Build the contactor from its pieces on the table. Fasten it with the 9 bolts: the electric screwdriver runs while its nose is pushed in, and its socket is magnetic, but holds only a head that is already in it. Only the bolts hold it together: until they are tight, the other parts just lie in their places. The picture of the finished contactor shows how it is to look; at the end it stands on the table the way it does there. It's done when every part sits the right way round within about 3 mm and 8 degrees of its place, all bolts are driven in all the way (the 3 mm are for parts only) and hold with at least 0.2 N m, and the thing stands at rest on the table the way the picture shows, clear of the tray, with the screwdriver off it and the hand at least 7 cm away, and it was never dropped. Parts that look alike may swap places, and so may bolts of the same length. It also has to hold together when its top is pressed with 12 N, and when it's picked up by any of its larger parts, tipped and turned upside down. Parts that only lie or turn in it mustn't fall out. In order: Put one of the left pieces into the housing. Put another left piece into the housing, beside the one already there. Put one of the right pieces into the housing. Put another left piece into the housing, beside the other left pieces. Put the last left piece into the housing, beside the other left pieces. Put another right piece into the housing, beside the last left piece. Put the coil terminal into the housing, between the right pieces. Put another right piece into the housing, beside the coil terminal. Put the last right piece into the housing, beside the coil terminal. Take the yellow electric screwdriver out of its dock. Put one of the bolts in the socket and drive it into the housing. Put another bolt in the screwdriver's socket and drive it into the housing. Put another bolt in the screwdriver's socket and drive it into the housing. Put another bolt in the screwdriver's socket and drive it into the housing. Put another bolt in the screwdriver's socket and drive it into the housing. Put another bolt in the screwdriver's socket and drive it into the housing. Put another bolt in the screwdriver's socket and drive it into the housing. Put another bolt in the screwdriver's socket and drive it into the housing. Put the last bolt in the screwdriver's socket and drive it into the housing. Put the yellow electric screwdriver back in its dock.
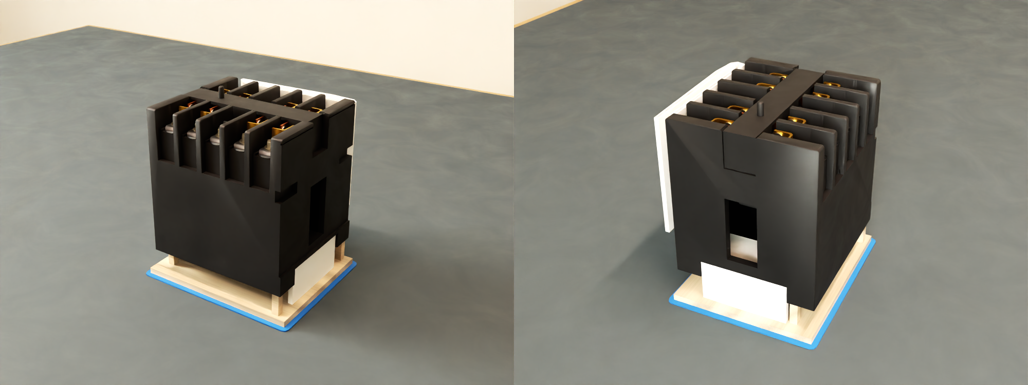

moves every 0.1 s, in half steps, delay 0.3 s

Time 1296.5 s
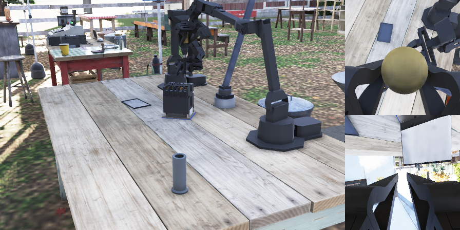C518 R499590680444532424578490439015 L506554667465586536568497573035

R365480531496540499500 L470488474
R369482536496540501500 L486486490
R369482544496540501500
R369482550496540501500
R370482559496540501500
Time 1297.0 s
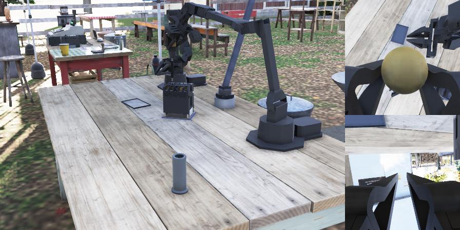C518 R473590684426532441559490420015 L496556658459585533560498580035

R374482564496540501500
R384484569496540501500
R393484570496538501500
R414484563496530501500
R434484550496524501500
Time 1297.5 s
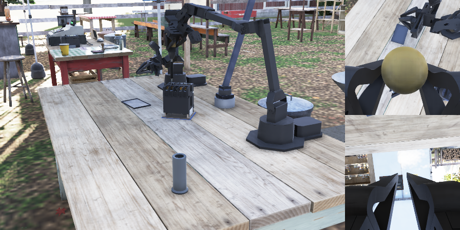C518 R449589695413532463536490407015 L496556658459585533560498580035

R460484532
R480484517
hold
hold
hold
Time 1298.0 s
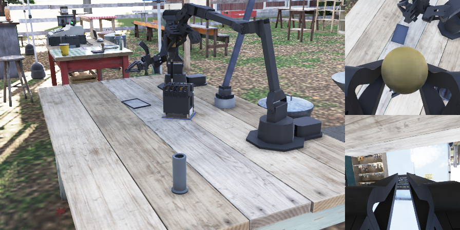C518 R436589703408533476521490403015 L496556658459585533560498580035

hold
hold
hold
hold
hold
hold
L499478498
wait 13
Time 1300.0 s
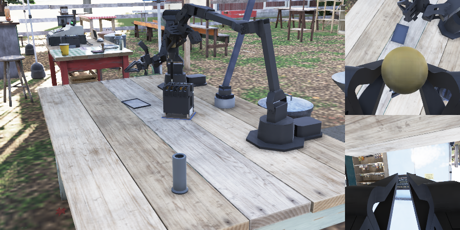C518 R436589704408533477521490403015 L496557658460585533560498580035

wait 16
L499482498504500505500
L501498502501502504500
L501508502501504504500
L499506504501506504500
L499498504
L497490505
L497490503503502503500
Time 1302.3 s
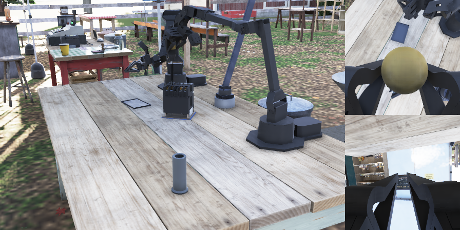C518 R436589704408533477521490403015 L495560659460586532561499579035

L495492504501500504500
L495494504501500502500
L495492504
L497486503
hold
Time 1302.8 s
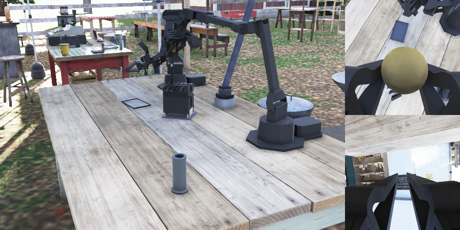C518 R436589704408533477521490403015 L495563659462587532562499578035

hold
hold
hold
hold
hold
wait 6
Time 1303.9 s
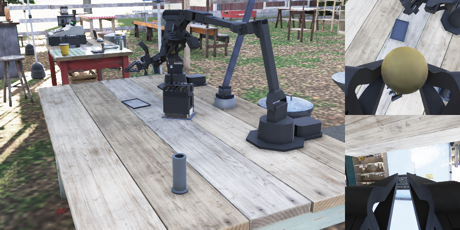C518 R436589704408533477521490403015 L495564659462587531562499578035

hold
hold
L496478506506498504500
L496478506508496504500
hold
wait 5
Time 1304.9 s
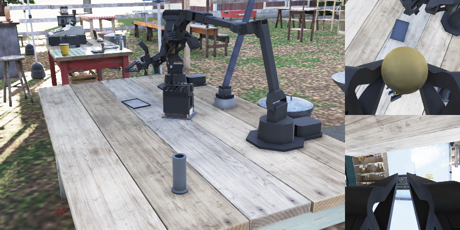C518 R436589704408533477521490403015 L495564659462587531561498579035

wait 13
L497482503
L499488503503500501500
L501494502
L500498500500500500500
L502504499499500498500
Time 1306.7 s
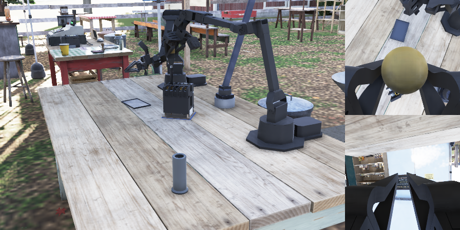C518 R436589704408533477521490403015 L495564660462587532561498579035

L502508499497500497500
L502510499
hold
hold
L501508497
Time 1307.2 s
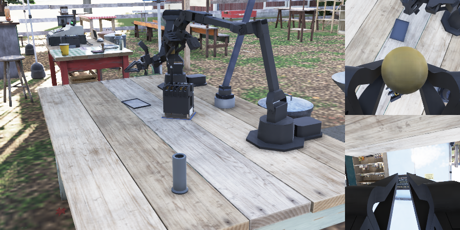C518 R436589704408533477521490403015 L495564660462587531561498579035

hold
hold
L503508497
L503510497
hold
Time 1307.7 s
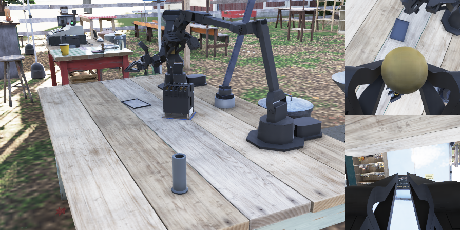C518 R436589704408533477521490403015 L495565660462587531561498579035

hold
L504510499
hold
hold
L504508499497500497500
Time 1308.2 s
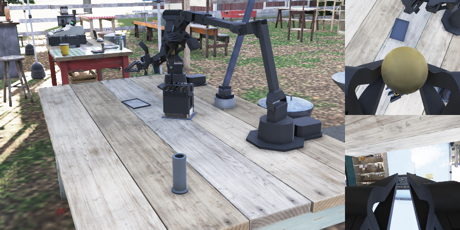C518 R436589704408533477521490403015 L495565660462587531561498579035

hold
L502508499
L502508499
hold
hold
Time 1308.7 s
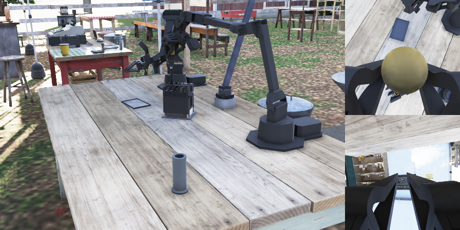C518 R436589704408533477521490403015 L495565660462587531561498579035

L503508497
hold
hold
L503508497
hold
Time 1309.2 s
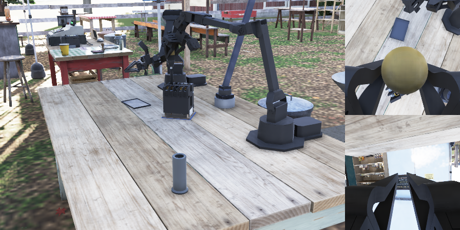C518 R436589704408533477521490403015 L494566660463587531561498579035

L503510497
hold
hold
hold
hold
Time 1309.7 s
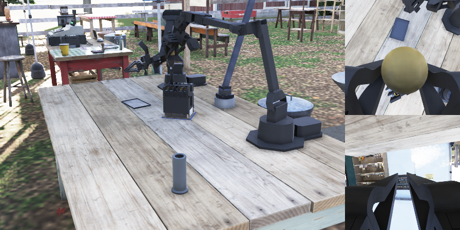C518 R436589704408533477521490403015 L494566660463587531561498579035

L503508497
hold
hold
hold
hold
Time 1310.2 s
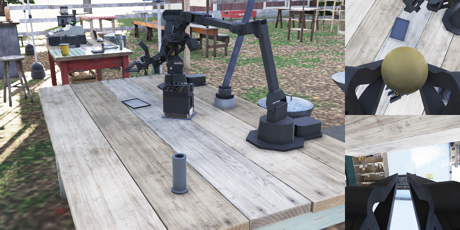C518 R436589704408533477521490403015 L494566660463588531561498579035

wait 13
L501504497
L501498497499502498500
L500490500501502502500
L498478501503500503500
L496468501504500505500
L497460503506500506500
L497452503
L497436503
L497424503
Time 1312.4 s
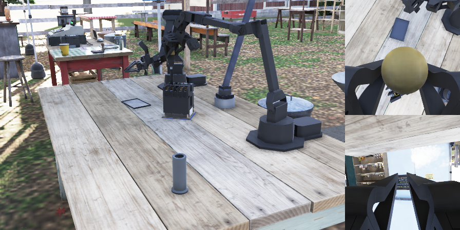C518 R436589704408533477521490403015 L494565660463588531561498579035

L501414502
L501426502
L501444502506498506500
hold
hold
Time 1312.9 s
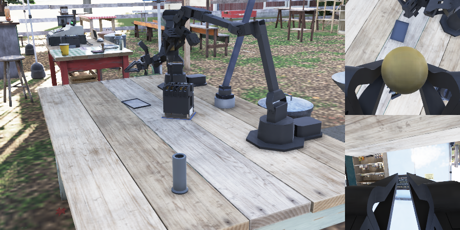C518 R436589704408533477521490403015 L494559660463588531561498579035

L499464503506500506500
hold
hold
hold
hold
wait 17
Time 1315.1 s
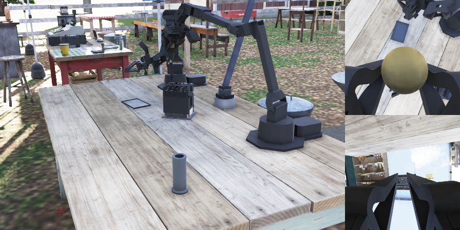C518 R436589704408533477521490403015 L494558660463588530560498580035

L501466502
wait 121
L496458489507498508500
L490450472508494510500
L473448444508488510500
L452446415508480510500
L437446388508474512500
L428450374508470512500
L431454369508468512500
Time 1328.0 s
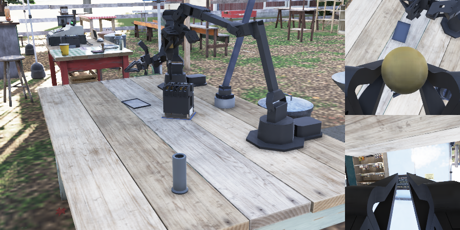C518 R436589704408533477521490403015 L491558656462588529557498582035

L437456369508468510500
L443458369506470511500
L450456369506470511500
L453458368506470511500
L459458366506468513500
